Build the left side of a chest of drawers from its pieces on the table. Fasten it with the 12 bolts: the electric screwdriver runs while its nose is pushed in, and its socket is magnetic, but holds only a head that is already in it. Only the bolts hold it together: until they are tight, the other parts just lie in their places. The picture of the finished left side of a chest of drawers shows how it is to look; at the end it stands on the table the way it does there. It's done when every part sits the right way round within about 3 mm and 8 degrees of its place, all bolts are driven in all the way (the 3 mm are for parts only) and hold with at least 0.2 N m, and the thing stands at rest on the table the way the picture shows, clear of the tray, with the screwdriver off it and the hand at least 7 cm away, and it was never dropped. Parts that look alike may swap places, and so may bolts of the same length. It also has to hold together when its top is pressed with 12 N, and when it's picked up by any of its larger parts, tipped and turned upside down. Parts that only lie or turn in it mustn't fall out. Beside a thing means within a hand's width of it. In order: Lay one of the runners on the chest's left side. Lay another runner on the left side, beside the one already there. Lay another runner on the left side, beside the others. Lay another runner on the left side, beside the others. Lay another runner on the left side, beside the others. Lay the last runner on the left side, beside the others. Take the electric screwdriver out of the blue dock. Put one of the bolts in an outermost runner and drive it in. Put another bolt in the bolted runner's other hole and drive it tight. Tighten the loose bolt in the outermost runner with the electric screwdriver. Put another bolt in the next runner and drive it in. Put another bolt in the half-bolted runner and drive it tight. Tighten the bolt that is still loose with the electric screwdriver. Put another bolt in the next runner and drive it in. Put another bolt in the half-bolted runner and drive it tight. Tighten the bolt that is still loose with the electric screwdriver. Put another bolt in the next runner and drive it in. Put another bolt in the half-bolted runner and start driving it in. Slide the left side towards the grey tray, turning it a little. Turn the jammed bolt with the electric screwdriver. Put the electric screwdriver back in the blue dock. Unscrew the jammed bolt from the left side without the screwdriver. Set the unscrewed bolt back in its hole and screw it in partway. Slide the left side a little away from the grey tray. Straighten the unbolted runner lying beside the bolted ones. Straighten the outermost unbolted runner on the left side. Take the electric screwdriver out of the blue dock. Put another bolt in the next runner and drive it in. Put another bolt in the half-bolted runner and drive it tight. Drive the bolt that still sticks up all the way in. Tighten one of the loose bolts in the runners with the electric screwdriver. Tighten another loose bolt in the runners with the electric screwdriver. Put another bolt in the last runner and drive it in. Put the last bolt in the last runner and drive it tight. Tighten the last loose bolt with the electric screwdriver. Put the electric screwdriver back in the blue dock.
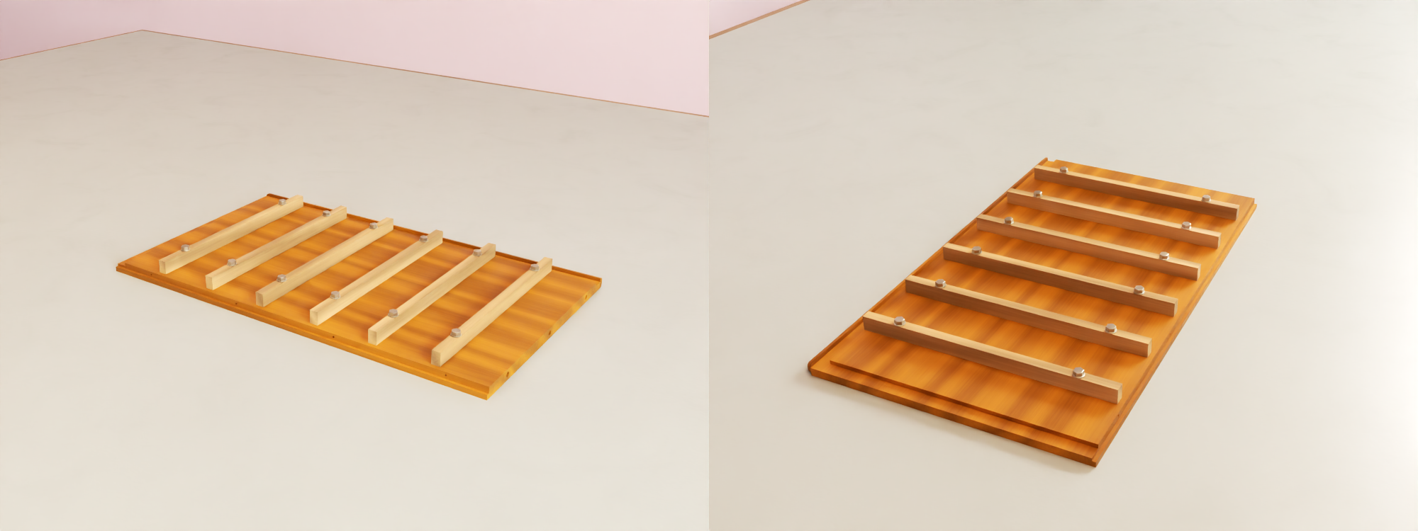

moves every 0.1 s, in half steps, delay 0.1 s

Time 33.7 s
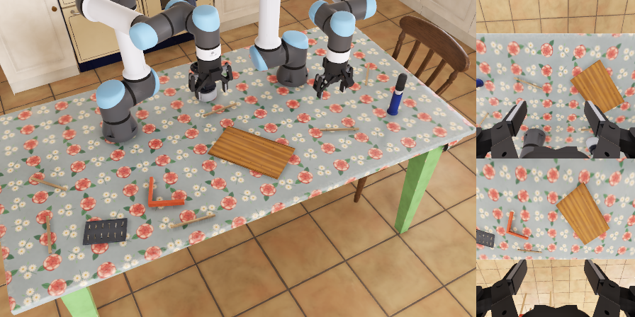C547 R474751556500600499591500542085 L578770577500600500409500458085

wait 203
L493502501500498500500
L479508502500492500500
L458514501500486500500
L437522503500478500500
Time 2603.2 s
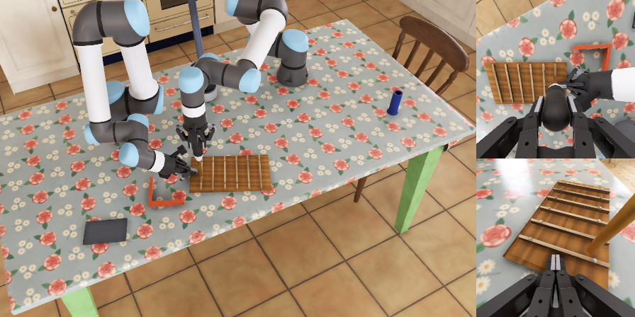C547 R452841550571564527536499407000 L459795539499600498400499498036

L502514496
hold
L500500500
hold
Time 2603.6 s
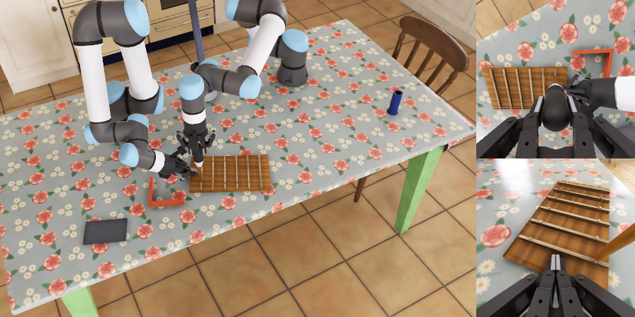C547 R452841550571564527536499407000 L459798537499600498400499499036

hold
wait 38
L501502498
L499504497
L499508497
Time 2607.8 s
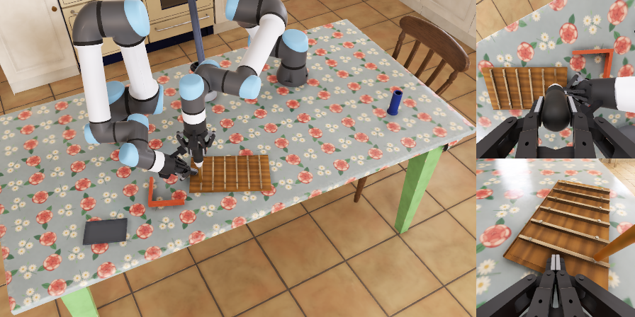C547 R452841550571564527536499407000 L459799536499600498400499499036

L498510499
L500512500
L500512500
L500514500
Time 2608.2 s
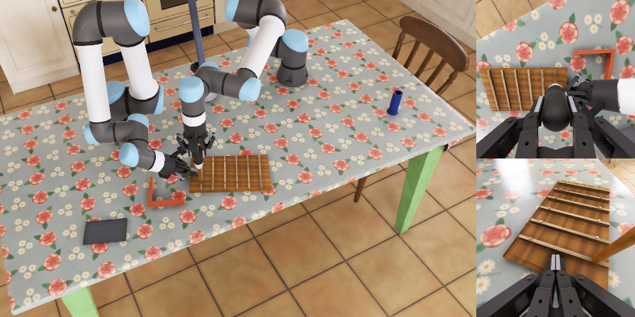C547 R452841550571564527536499407000 L459801536499600498400499499036

hold
hold
L500510500
hold
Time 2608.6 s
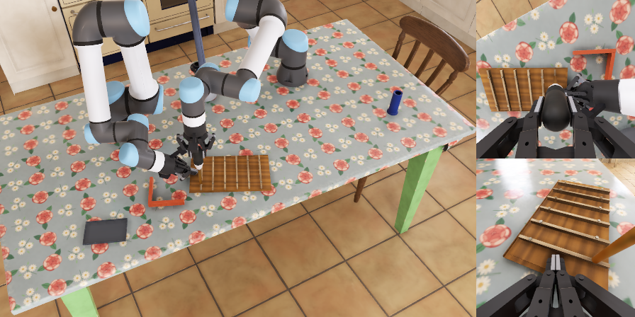C547 R452841550571564527536499407000 L459801536499600498400499498036

L500510500
L501510498
hold
L500512500
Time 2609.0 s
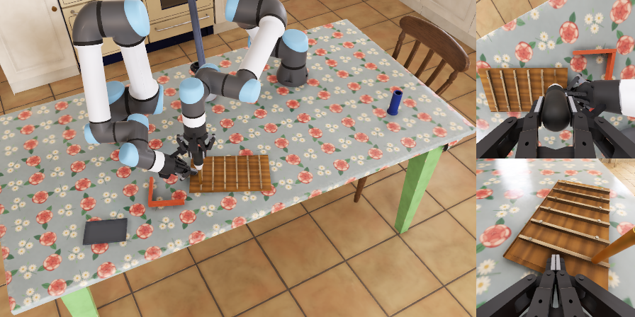C547 R452841550571564527536499407000 L459802536499600498400499498036

hold
hold
hold
L500512500
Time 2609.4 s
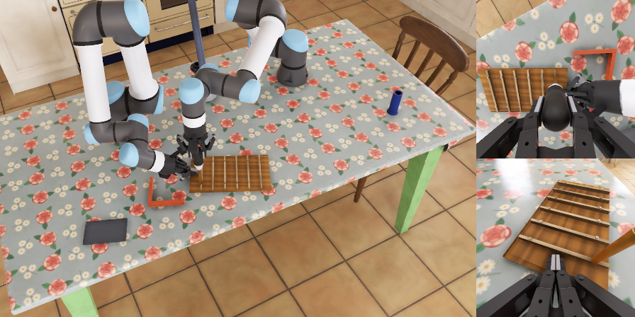C547 R452841550571564527536499407000 L459802536499600498400499498036

hold
hold
L500512500
hold
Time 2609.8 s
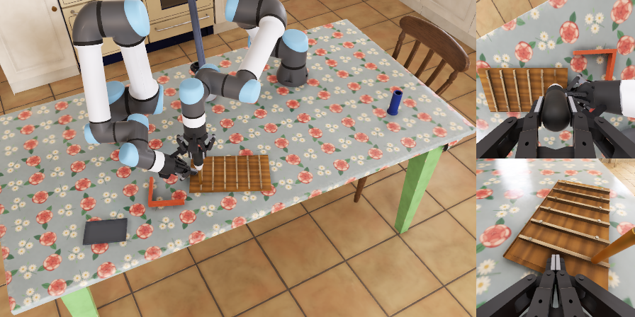C547 R452841550571564527536499407000 L459802536499600498400499498036

hold
hold
hold
hold
L500514500
hold
L500512500
hold
hold
hold
hold
hold
hold
L500514500
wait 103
L500506500
L500496500
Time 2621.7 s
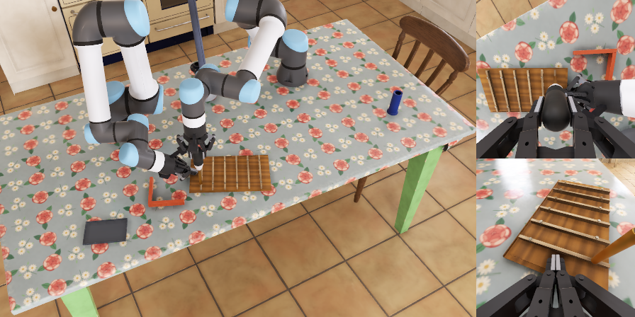C547 R452841550571564527536499407000 L459802536499600498400499498036

L503476499
L503454499
L500422500
R499504502500500500514 L500404500
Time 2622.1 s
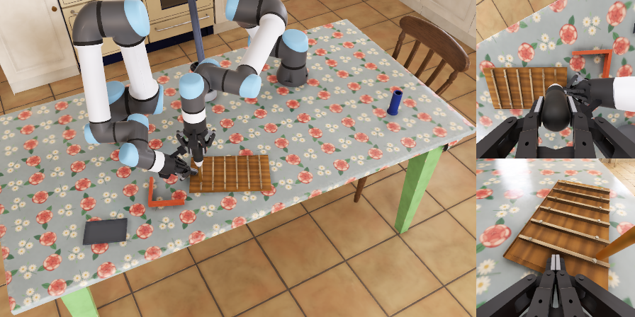C547 R452841550571564527536499407000 L459795536499600498400499499036

R499494502 L511398505
R497478501501500503508 L525404513
R485458494 L550428526
R464442487 L577462538
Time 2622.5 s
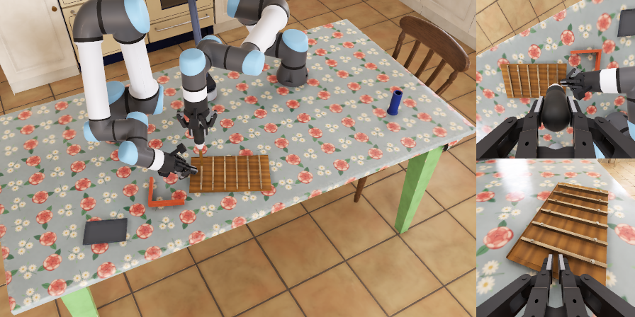C547 R451838550571565527536500407005 L463775538499600497400499499036

R450438476498490505504 L594484546
R442442468494474513500 L596492549
R443450466489458519500 L596494549
R449460467485446524500 L595494548
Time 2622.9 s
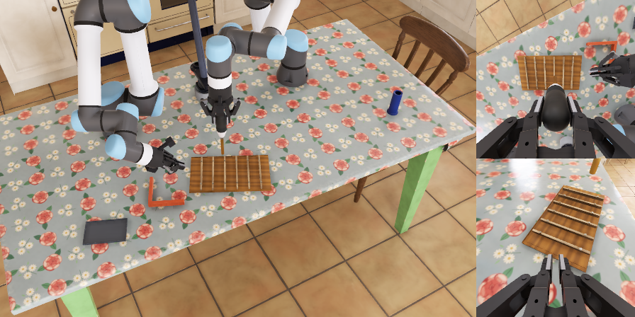C547 R440825545564570532547498412010 L483771548498600497400498499036

R455466467482438527500 L597494547
R459470469478436525500 L595494546
R461472470475436522500 L595496548
R464472469471434520500 L596496549
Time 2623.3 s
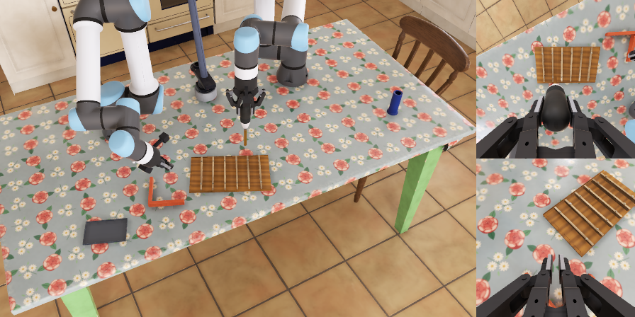C547 R430818538533585541581498441010 L505771559499600497400499499036

R465474469470436518500 L595496548
R464472467468436512500 L596494549
R464472467468436508500 L595494548
R465470465465436504500 L595496548
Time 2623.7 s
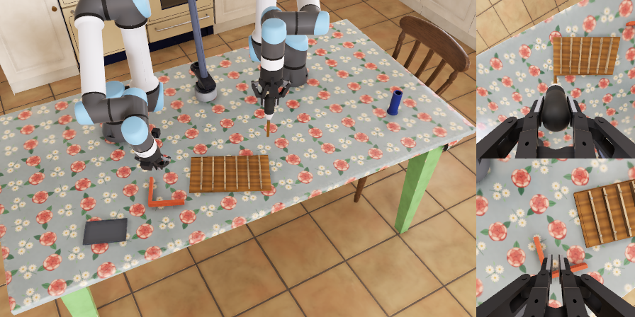C547 R422812531506595529599499485010 L526771570499600497400499499036

R461468463465438500500 L595496548
R460466463469442497500 L593496547
R463468464474452495500 L593496547
R466470468480462496500 L596496549501498498500
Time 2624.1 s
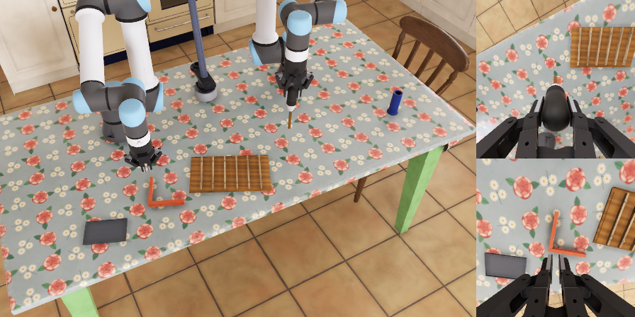C547 R414805523499600506596499529010 L547770580499600497400499499036

R472476475488478497500 L596494549
R480482480 L595494546
R488488488 L595494546
R495496496499500502500 L597494547
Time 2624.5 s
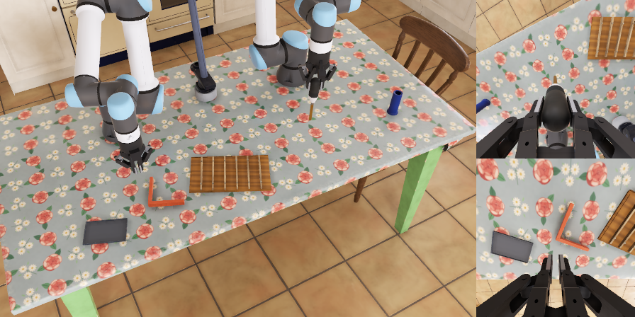C547 R409800518501600499591499542010 L568770591499600497400499498036

L597494547
R500500500 L595496546
L595496546
L595496546
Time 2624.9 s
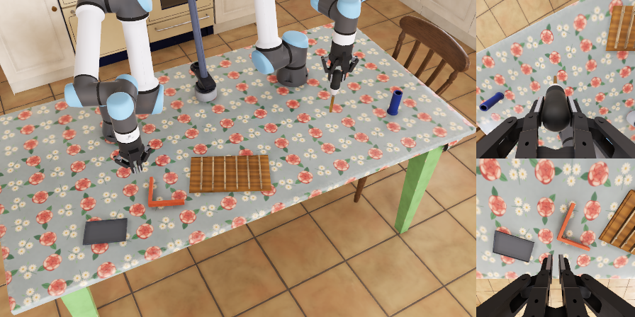C547 R408800518500600499591500542010 L589769602499600497400499498036

L597494547
L597494547
L597494547
L597494547
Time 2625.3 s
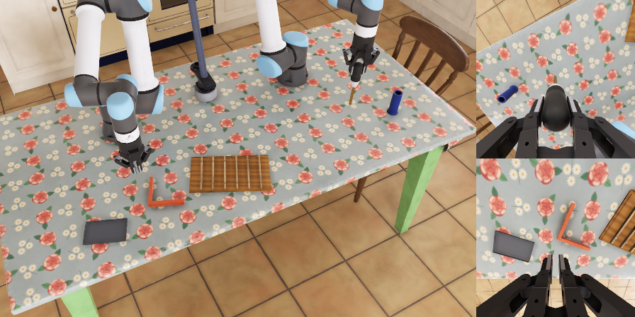C547 R408800518500600499591500542010 L610769612499600497400499498036

L597496547
L599498548
L598496550
L595494548
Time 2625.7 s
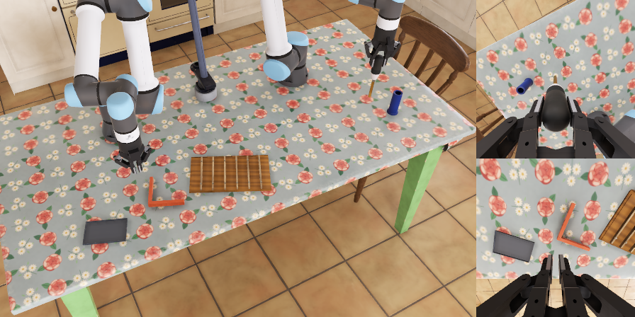C547 R408800518500600499591500542010 L631769623499600497400499498036

L596496549
L597496547
L590498544
L579500539
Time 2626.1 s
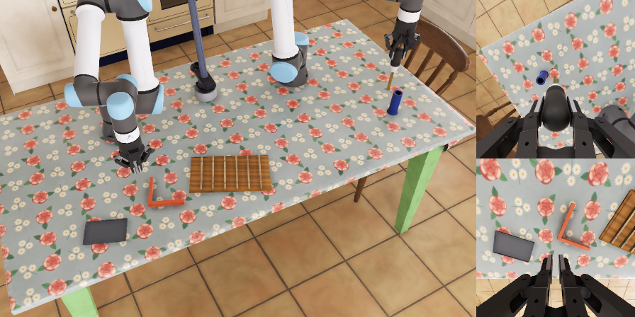C547 R408800518500600499591500542010 L652768634499600497400499498036

L560506528
L538512517
L518516508
L507516503
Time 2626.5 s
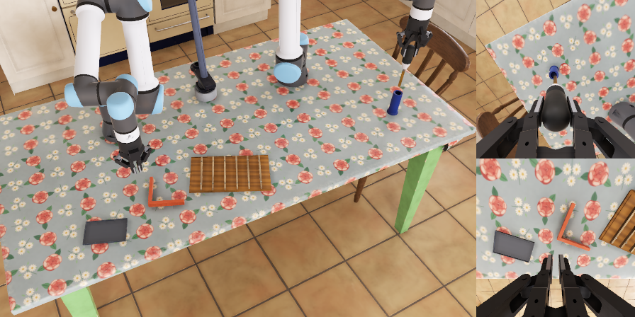C547 R408800518500600499591500542010 L664770640499600497400499498036

L502510501
hold
hold
hold
hold
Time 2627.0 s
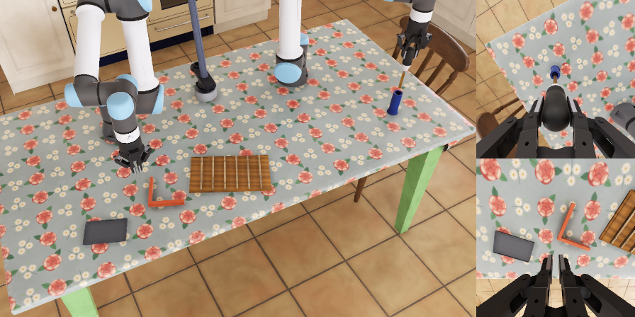C547 R408800518500600499591500542010 L664772640500600497400500498036

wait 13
L500500500
L500510500
L502520501
L502526501
L500528500
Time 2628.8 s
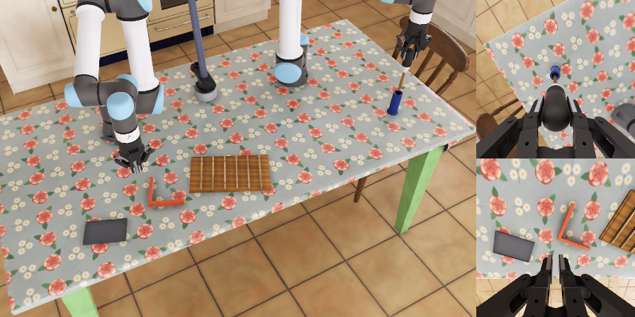C547 R408800518500600499591500542010 L664775640500600497400500498036

L500532500
L500538500
L498550499
L498560499
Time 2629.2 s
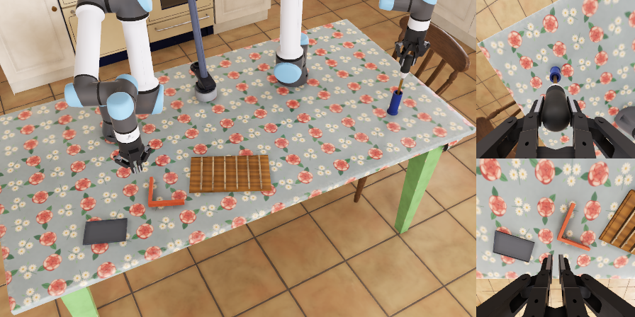C547 R408800518500600499591500542010 L664782640500600497400500498036

L500564500
L500560500
L500548500
L500532500
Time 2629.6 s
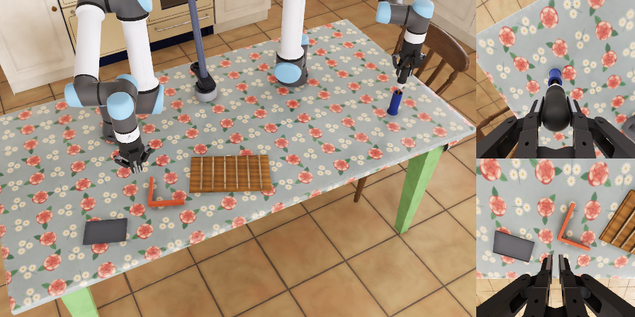C547 R408800518500600499591500542010 L664796640500600497400499498036

L500518500
L500510500
L499506502
L500506500
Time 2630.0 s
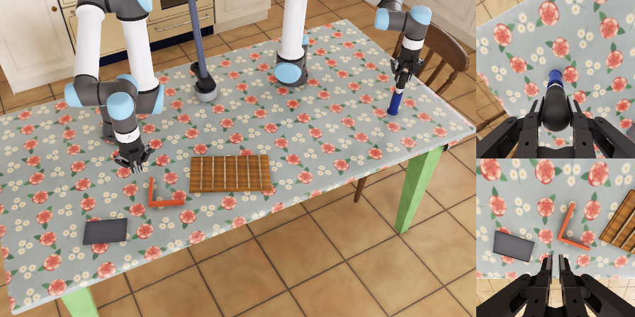C547 R408800518500600499591500542010 L664802640500600497400500498036

L500506500
L500506500
L500504500
hold
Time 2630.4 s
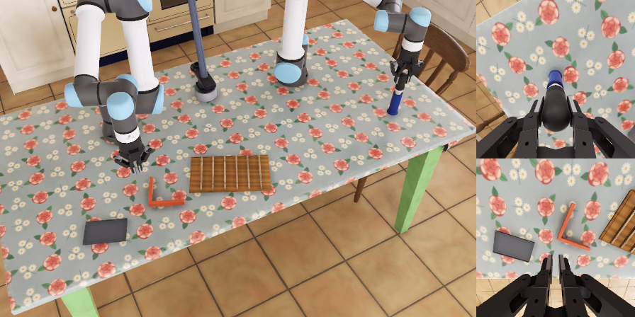C547 R408800518500600499591500542010 L664804640500600497400500498036

L498500499
hold
L500500500
hold
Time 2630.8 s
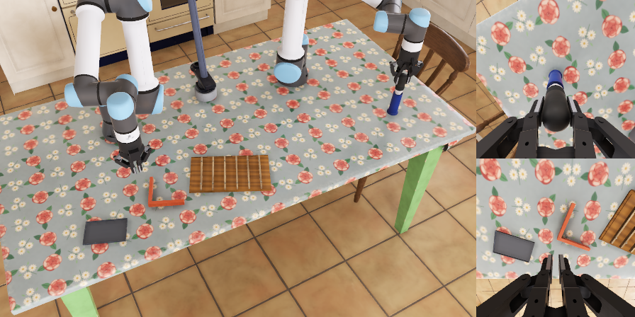C547 R408800518500600499591500542010 L664804640500600498400500498036

hold
L498500499
hold
hold
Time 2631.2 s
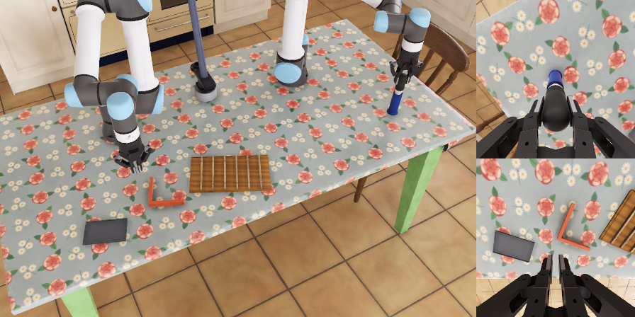C547 R408800518500600499591500542010 L664804640500600498400500498036

hold
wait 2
L500500500499500502524
L500502500
hold
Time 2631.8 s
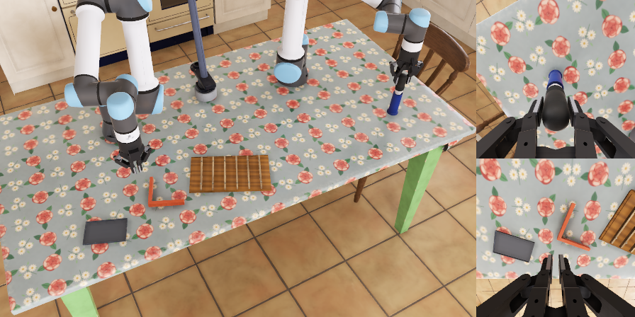C547 R408800518500600499591500542010 L664804640500600497400500498053

L500500500
hold
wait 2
L500492500
L500482500
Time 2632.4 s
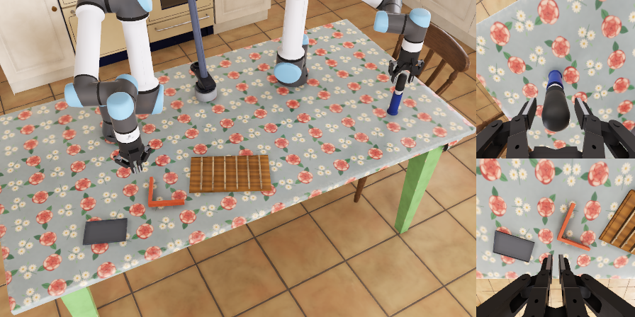C547 R408800518500600499591500542010 L664804640500600497400500498060

L500466500
L500450500
L500442500
L500442500
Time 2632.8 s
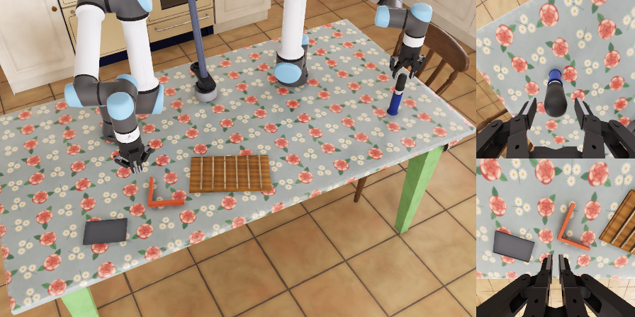C547 R408800518500600499591500542010 L664797640500600497400500498060

L500452500
L501466498
L500482500
L500492500
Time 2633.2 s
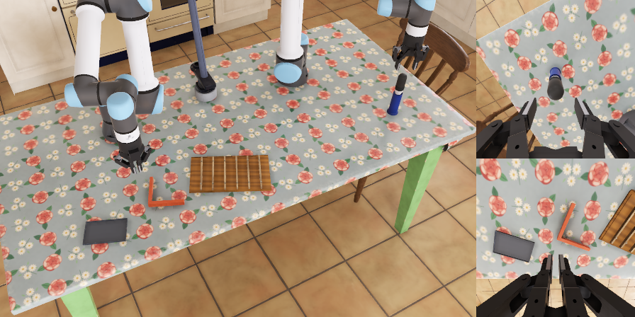C547 R408800518500600499591500542010 L664787640500600497400500498060

hold
hold
hold
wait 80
R500500500500500500540
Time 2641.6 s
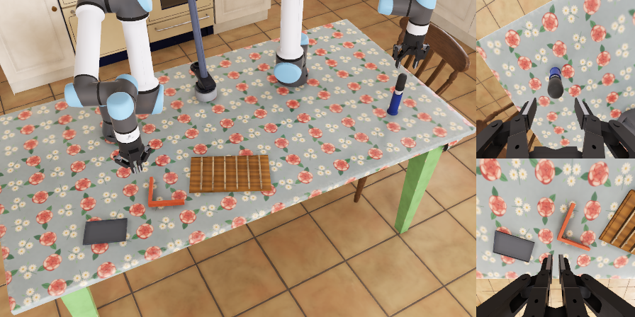C547 R408800518500600499591500542010 L664786640500600497400500498060

R500500500500500500540
R500500500500500500540
R500500500500500500521
hold
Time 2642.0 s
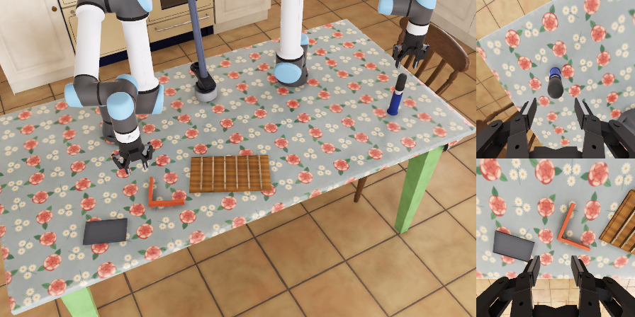C547 R408800518500600499591500542059 L664786640500600497400500498060

hold
hold
hold
hold
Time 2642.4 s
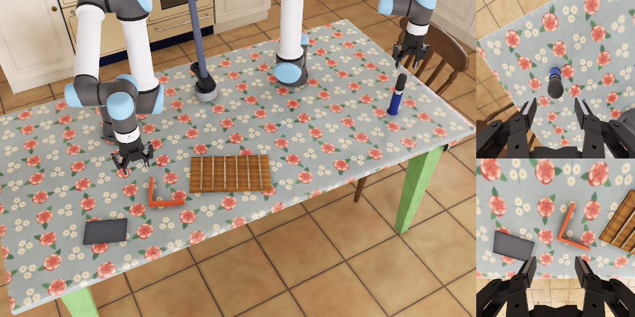C547 R408800518500600499591500542060 L664786640500600497400500498060

hold
hold
hold
hold
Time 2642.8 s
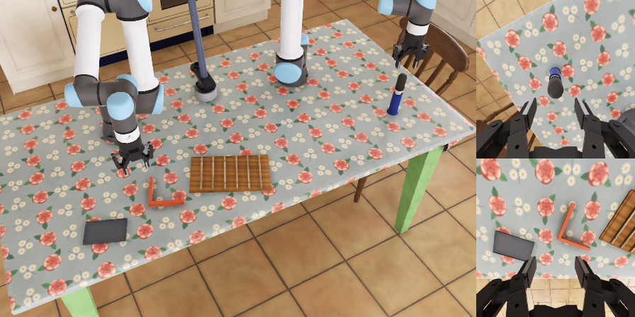C547 R408800518500600499591500542060 L664786640500600497400500498060

done
